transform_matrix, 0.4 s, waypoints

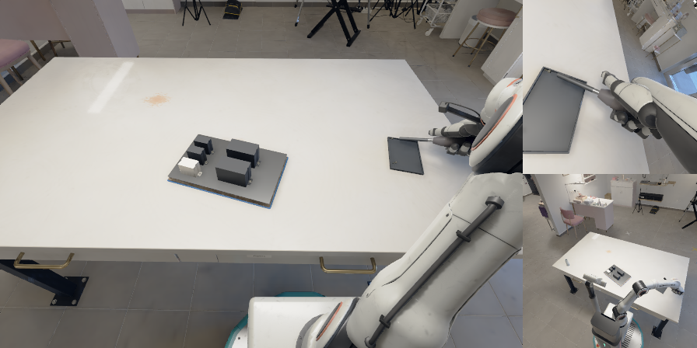R 552 -424 0, -19 6 -98, 80 -57 -19, 0, tips 92 135 113, 31 46 97, 8 45 81, -16 45 72, -41 60 63. Base. Head 0 50. Camera 18 155 592, 64 0 -77, 0 -100 0
matrix: 0.569 0.800 -0.189 0.552 0.820 -0.569 0.061 -0.424 -0.059 -0.190 -0.980 0.000; gripper: 0.000; thumb: 0.092 0.135 0.113; index: 0.031 0.046 0.097; middle: 0.008 0.045 0.081; ring: -0.016 0.045 0.072; little: -0.041 0.060 0.063
base: 0.000 0.000 0.000
head: 0.000 0.874

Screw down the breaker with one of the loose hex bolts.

matrix: 0.569 0.801 -0.188 0.555 0.821 -0.568 0.066 -0.422 -0.054 -0.191 -0.980 -0.001; thumb: 0.091 0.136 0.114; index: 0.031 0.045 0.092; middle: 0.008 0.049 0.081; ring: -0.017 0.047 0.070; little: -0.041 0.059 0.064
